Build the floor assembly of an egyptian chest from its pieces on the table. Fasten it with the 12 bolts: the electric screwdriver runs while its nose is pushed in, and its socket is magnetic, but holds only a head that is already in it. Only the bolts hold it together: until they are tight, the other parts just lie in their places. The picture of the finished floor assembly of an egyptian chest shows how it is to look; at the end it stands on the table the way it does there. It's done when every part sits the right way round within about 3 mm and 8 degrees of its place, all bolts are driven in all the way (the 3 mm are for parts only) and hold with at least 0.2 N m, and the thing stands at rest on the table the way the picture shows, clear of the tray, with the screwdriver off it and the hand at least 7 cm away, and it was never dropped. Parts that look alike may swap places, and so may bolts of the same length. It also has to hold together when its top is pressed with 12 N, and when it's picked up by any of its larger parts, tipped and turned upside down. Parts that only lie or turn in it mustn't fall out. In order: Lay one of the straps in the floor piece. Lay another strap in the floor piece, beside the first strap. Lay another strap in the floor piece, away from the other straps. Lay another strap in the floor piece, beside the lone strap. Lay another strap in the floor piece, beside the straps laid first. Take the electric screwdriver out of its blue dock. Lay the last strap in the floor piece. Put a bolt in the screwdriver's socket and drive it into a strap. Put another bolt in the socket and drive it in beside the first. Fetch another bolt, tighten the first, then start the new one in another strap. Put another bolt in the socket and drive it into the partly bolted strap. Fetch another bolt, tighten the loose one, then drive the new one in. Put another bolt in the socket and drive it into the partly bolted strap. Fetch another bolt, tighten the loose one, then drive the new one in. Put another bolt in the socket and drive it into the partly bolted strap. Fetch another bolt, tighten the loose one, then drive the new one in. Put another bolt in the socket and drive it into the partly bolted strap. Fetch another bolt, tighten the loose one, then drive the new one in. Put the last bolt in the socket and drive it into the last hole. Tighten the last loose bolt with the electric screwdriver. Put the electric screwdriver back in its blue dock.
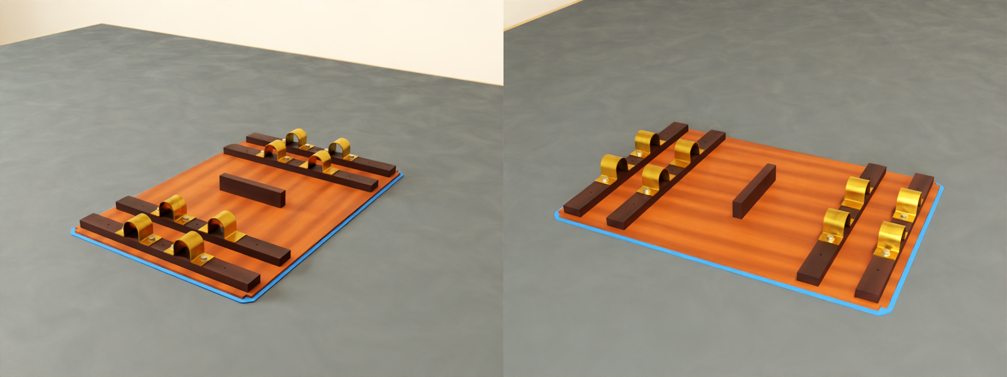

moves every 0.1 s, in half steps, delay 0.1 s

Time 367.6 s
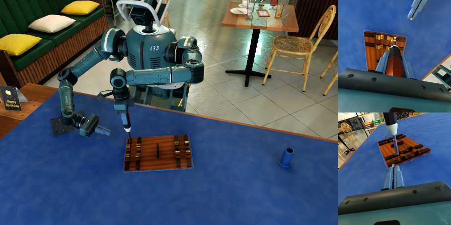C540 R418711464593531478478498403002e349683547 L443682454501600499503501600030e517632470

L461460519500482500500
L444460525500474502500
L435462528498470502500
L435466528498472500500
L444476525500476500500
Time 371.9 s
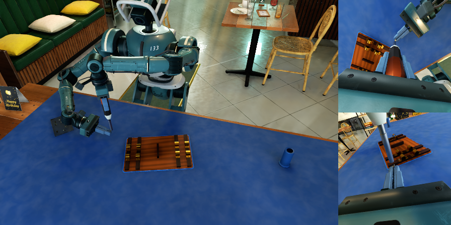C540 R418710464593531478478498403002e349683547 L422671464501600499470501595030e495625476

R506498499
R504496501
hold
R500496500
R500496500
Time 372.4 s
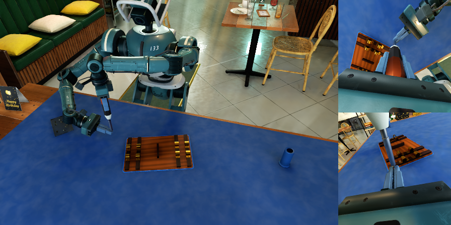C540 R420709464593531478478498403002e349682547 L422671464501600499470501595030e495625476

R500496500
L500498500500504500500
L500500500500512500500
R502498502 L500500500500516500500
L500498500500516500500
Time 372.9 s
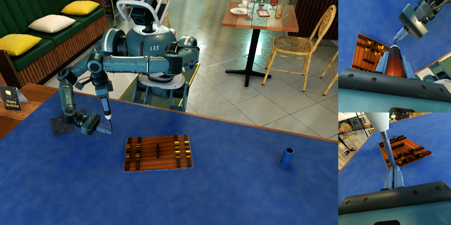C540 R420709464593531478478498403002e348682547 L422671464501600499476501597030e495625476

L500498500500512500500
R500500500
hold
hold
hold
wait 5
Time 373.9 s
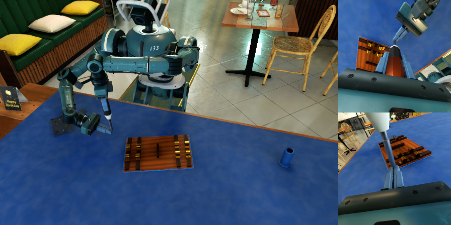C540 R420709464593531478478498403002e348682547 L422671464501600500482501598030e495626476

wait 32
R500500500500500500515
R500500500500500500507
hold
hold
hold
hold
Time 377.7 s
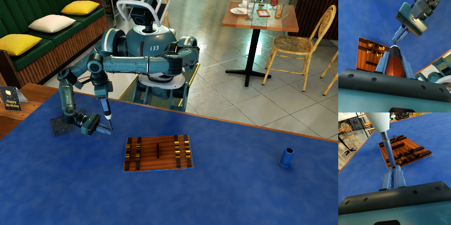C540 R420709464593531478478498403007e348682547 L422671464501600499482501598030e495626476

hold
R496500501 L504496499
R487502503 L509494496
R472506508501500504500 L521498486
R458508516504500509500 L536502475
R441510527508500520500 L551512459
